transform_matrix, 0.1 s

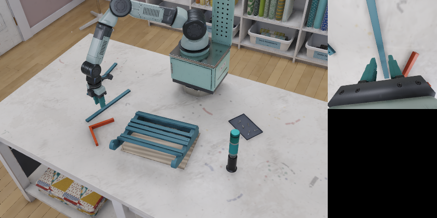R 417 -372 56, 1 0 -100, 19 98 0, 34. Camera 1338 677 1272, -59 -41 -69, -51 85 -7
matrix: -0.981 0.195 0.007 0.417 0.195 0.981 -0.003 -0.372 -0.007 -0.002 -1.000 0.056; gripper: 0.034

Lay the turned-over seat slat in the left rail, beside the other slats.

matrix: -0.981 0.195 0.003 0.366 0.195 0.981 0.001 -0.362 -0.003 0.001 -1.000 0.065
